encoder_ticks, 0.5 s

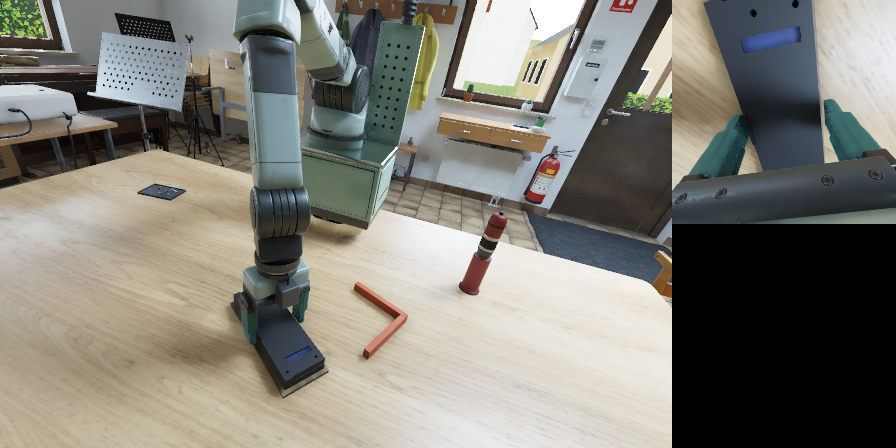R joints 2 59 18 103 -39 25 -14, 465 61 32, 0 0 -100, -84 54 0, 82. Camera 804 250 458, -84 -25 -49, -35 93 12
2076,2719,2252,3216,1600,2330,1893,82

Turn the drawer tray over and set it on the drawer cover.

2072,2730,2244,3213,1596,2320,1895,80
